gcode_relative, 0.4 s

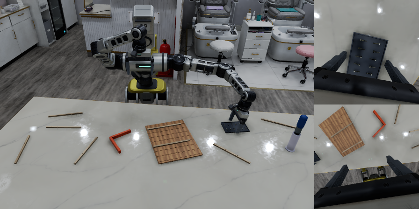R 404 -6 375, 0 -1 -100, -1 -100 1, 110. L 396 550 21, 1 -21 -98, -100 -9 0, 110. Base. Camera 1526 90 940, -82 -1 -57, -1 100 0

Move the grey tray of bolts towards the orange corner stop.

T2 G91 G1 X0.7 Y0.4 Z-4.0
